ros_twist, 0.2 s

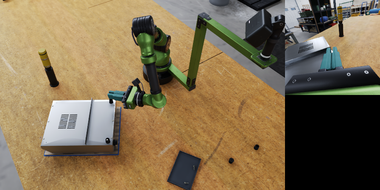R 331 92 126, 61 -78 -17, -78 -62 3, 5. Camera 634 804 997, -36 -55 -75, -83 56 -1

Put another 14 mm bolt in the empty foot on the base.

twist: {linear: {x: -0.002, y: -0.009, z: -0.021}, angular: {x: -0.03, y: -0.02, z: 0.00}}
gripper: {position: 0.000}
